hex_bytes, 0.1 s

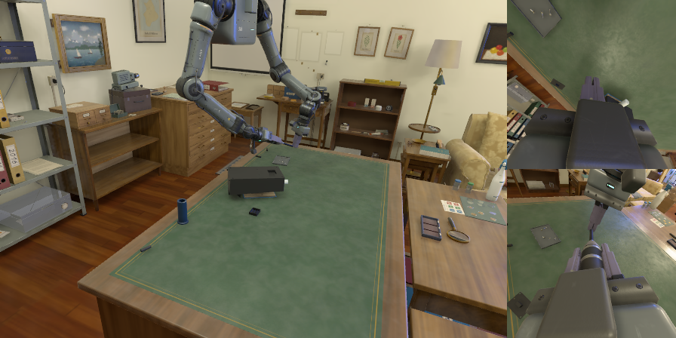R 145 514 1590, 78 37 50, 62 -36 -69, 37. L 264 558 1665, -20 98 4, 50 13 -86, 2. Base. Camera 750, 2 40 92, 100 -5 0

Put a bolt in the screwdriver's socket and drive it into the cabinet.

7FD8037FE7F680767DB5A7FF7FF7FB800800800FF5800800800
